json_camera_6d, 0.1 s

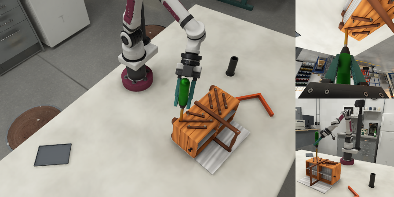R 120 20 798, -16 97 18, 95 20 -23, 32. Camera 921, -6 -63 -78
{"arm": {"position": [0.120, 0.020, 0.798], "rotation": [0.258, -0.138, 0.956, 0.953, 0.198, -0.229], "gripper": 0.032}}

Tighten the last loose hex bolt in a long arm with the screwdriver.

{"arm": {"position": [0.120, 0.021, 0.799], "rotation": [0.258, -0.136, 0.957, 0.953, 0.199, -0.229], "gripper": 0.001}}
